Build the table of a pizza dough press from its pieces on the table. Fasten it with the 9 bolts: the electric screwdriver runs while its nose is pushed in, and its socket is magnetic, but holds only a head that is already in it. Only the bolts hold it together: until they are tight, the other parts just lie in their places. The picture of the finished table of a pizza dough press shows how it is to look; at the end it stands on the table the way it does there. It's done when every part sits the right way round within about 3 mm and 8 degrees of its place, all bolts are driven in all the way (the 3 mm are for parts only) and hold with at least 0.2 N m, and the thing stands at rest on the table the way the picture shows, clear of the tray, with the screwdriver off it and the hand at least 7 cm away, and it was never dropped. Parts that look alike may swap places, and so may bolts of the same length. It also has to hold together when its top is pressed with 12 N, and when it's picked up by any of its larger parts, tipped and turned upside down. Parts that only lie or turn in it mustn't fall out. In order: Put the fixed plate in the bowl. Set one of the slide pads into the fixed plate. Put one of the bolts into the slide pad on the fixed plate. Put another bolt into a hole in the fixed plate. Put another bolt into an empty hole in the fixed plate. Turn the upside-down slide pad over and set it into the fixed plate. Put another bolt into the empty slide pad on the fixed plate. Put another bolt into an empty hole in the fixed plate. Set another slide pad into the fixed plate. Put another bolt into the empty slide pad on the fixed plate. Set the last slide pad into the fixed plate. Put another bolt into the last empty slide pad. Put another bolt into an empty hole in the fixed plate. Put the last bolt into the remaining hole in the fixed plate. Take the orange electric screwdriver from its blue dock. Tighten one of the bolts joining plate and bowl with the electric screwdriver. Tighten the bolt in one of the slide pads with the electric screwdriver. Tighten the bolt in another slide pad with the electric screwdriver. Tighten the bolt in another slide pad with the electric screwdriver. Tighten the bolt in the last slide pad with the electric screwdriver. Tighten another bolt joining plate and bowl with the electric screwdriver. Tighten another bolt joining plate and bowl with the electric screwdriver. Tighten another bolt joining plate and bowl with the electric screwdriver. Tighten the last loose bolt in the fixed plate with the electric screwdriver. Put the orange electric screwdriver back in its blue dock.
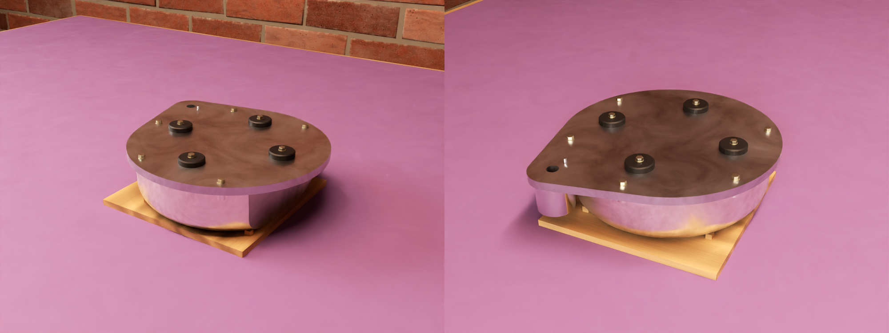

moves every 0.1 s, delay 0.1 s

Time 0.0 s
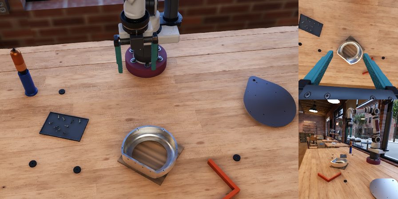C551 R491669413500600500599500512080

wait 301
R501500500
R506500500502496503500
R513500500504491506475
R525501501507482511500
R537501502510474516500
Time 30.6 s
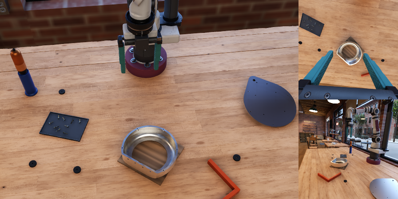C551 R495669413493600503598506521079

R545500504510470519500
R548499507508469520500
R548500510506468519500
R547500511505468518500
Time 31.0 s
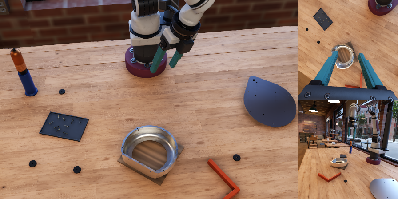C551 R513669415462592506574526562055

R545501512504470517500
R543501513503471516500
R543503516502470515500
R545506519501469515500
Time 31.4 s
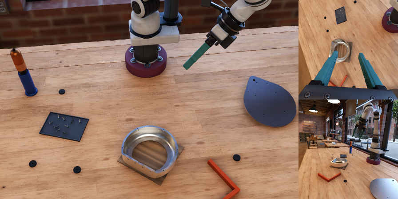C551 R532669420441580489532536587055

R546509522500468515500
R545510525500467514500
R544513526500467514500
R544516527499467514500
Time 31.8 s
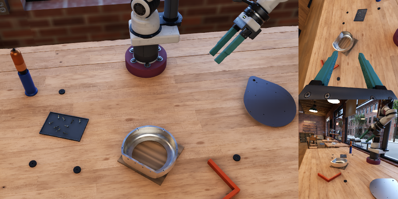C551 R549672428436567463487539591055

R542519528499467512500
R540522529499466511500
R536526530499466511500
R533528531498467511500
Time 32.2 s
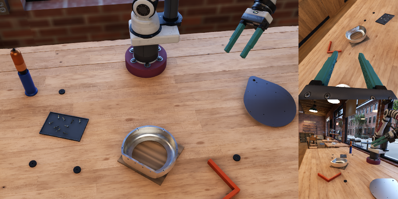C551 R569680441453552429434533568055

R531532532498468511500
R529535532499468511500
R526536531499470510500
R524537530499472508500
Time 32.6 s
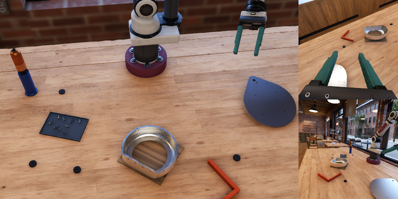C551 R582693454482543412407521529055

R521541528500472508500
R518544527500472509500
R515547524499474508500
R512550521499476508500
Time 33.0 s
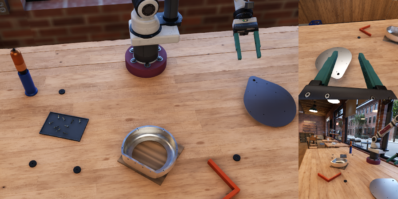C551 R590710466513540409401509490055

R509551516500480507500
R506550512501484505500
R503541507501490503500
R502528504
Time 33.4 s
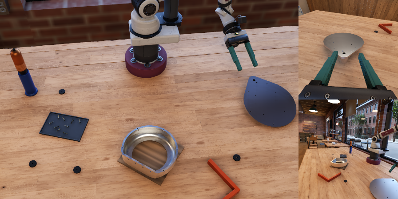C551 R594731472533540414407500464055

R501514501
R500505500
hold
hold
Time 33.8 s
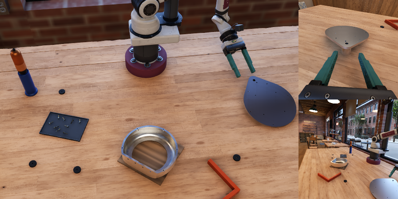C551 R595736473535540415407500462055

hold
hold
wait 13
R501500499500499500497
R503502497
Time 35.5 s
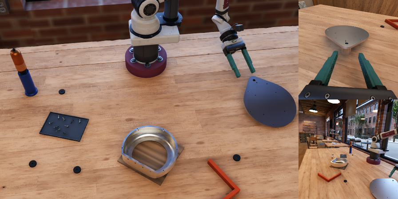C551 R595736473535541416407500462055

R506504493500499500507
R508506489
R510507486
R509508485
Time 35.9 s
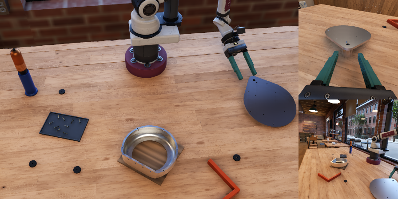C551 R597738469535541416408500461052

R507508486
R504506489
R503504493
R502502496
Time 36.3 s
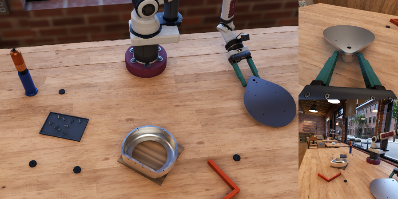C551 R600741464535541416408500461052

hold
hold
R500499501500500500460
R500500500500500500460
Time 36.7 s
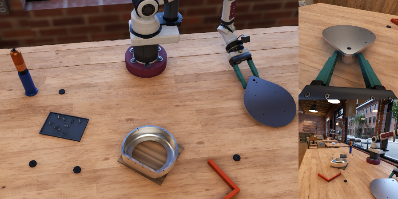C551 R600741463536541416408500461052

R500500500500500500460
R500500500500500500464
hold
hold
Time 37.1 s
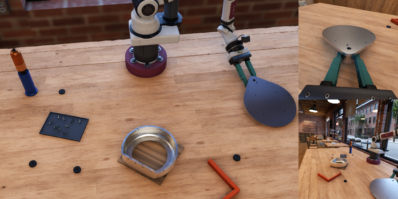C551 R600741463536541416408500461032

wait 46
R500497500501499500500
R500492499503499501500
R501483497505500502500
R502475495507500503500
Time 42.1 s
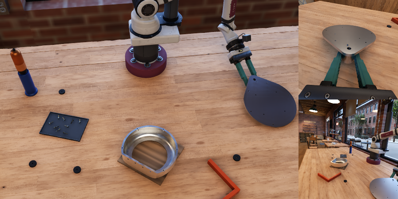C551 R600739463535545418408500461032

R503468493508500504500
R504465490509500504500
R506464486510500504500
R507464483511500504500
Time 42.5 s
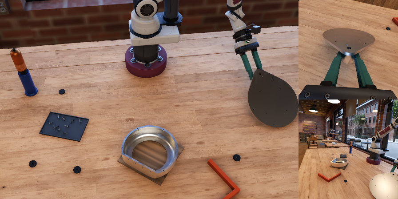C551 R602725459531560427408500461032

R507465483511500504500
R508469483510500504500
R508472481509500504500
R509473478510500504500
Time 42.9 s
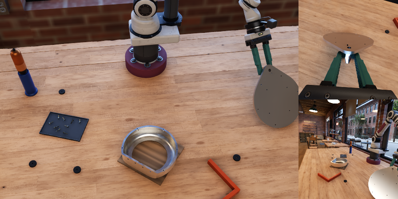C551 R604712452526574438408500461032

R510474475510500504500
R511475474510500504500
R512477473510500504500
R513479471510500503500
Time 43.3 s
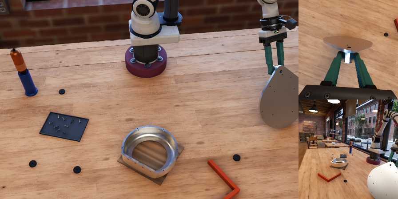C551 R609702442520586452408500461032

R513481471510500503500
R513483470510500504500
R514485469510500504500
R515487468509499503500
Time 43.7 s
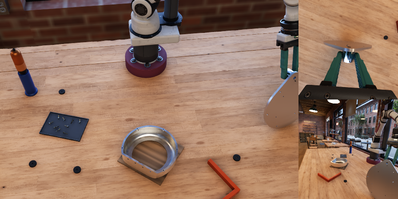C551 R613697431514593466408500461032

R514485472508499502500
R510481479505500501500
R506479487502500500500
R504481495
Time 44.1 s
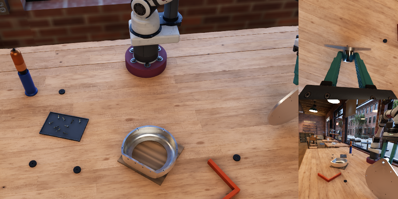C551 R618690421510597478408500461032

R502486499
R501492500
hold
hold
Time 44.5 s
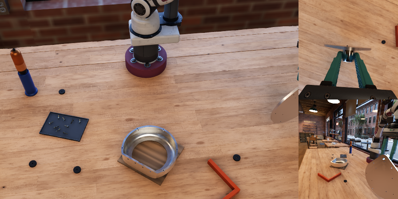C551 R618687421511597477408501461032

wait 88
R499493498499501500500
R496488496499502500500
R488479491500505499500
R479471484500509499500
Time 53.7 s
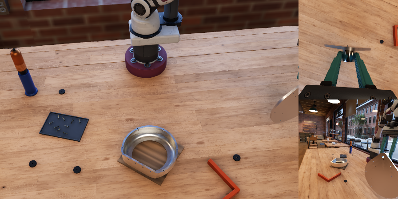C551 R617684420509597477407500463032

R471470478499512500500
R467474476499514500500
R462479475499515499500
R457484473499515499500
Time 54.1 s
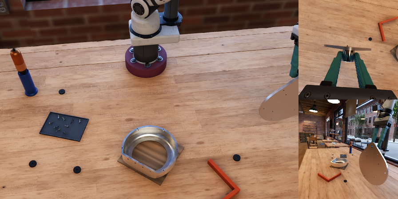C551 R602672409505597476401501483032

R455488473499515500500
R455492474499514500500
R454495476499514500500
R450496477500515500500
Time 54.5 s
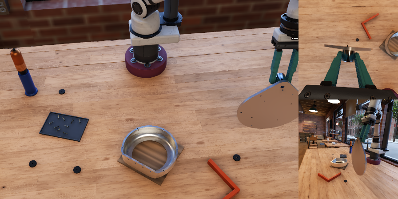C551 R583670398501597475400501503032

R449497479500515501500
R452498481499513501500
R452499482499513500500
R450498482500514500500
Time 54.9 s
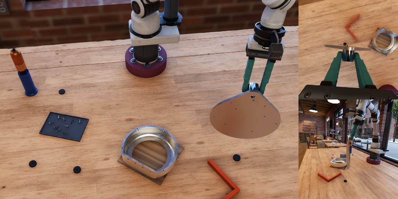C551 R565669391496597475402501521032

R449497483500514501500
R451497484499514501500
R451497484499514500500
R450497485499513500500
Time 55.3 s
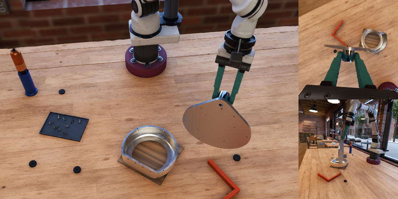C551 R542669383491597477410501543032

R448498487499513501500
R447498489499514501500
R448498491500515501500
R450498492500514501500
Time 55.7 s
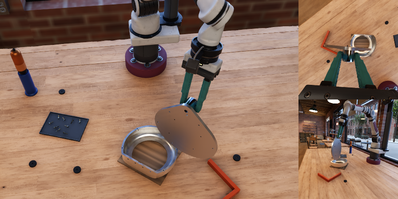C551 R520669378486597480420501560032

R449500493499514501500
R447501493499515501500
R446502495500516501500
R447504496500516501500
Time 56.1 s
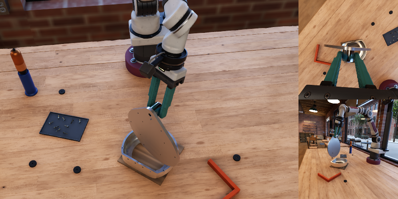C551 R498670375482597484435501576032

R450507497499517501500
R452509499499517501500
R462509500500514501500
R476507501500509501500
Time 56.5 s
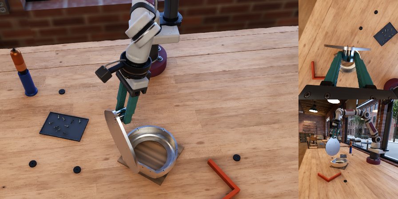C551 R479675375479597488454501589032

R489504501500505501500
hold
hold
R500498500
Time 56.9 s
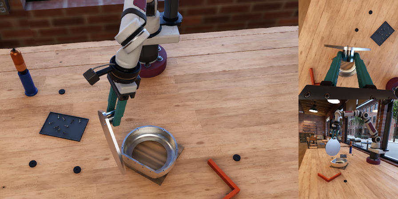C551 R476676375478597489458501591032

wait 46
R500498500
R500502501
R501506503
R502513505500500501500
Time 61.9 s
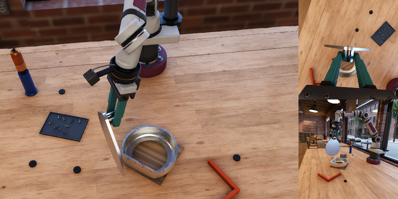C551 R476678375478597488458501591032

R505517506
R513515508
R521510510
R526505512499500503500
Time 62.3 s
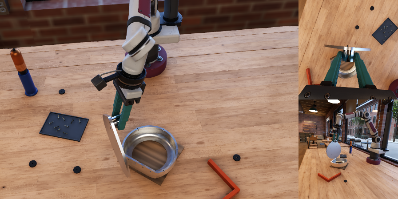C551 R481685379477597488458501591032

R529504514498500506500
R531505515497500508500
R530507514495500510500
R528509513494500512500
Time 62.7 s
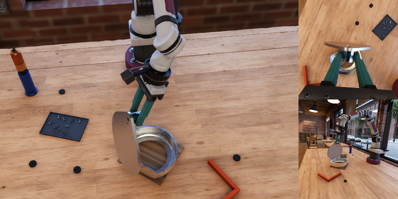C551 R493688384464592483458501591032

R527511512494500513500
R526514512494500513500
R525516511494500513500
R524518511494500513500
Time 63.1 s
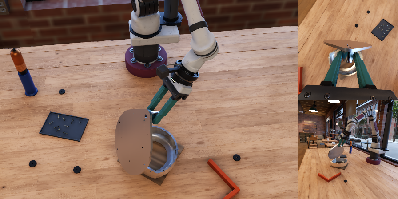C551 R503694389446580474457500591032

R522519511494500513500
R520521511494500513500
R519523510494500513500
R517524508494500513500
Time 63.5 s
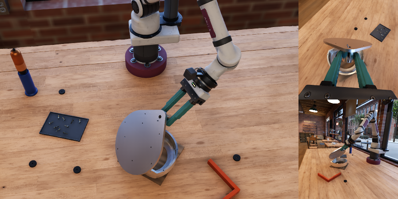C551 R511701393432566468457500590032

R516525507494500513500
R514526507494500513500
R513527508494500513500
R511527507494500513500
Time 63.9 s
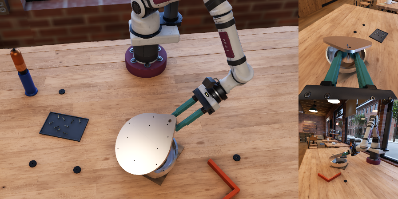C551 R518714396419544462458500591032

R509526506494500512500
R507520504496500509500
R505513503498500505500
R503506501
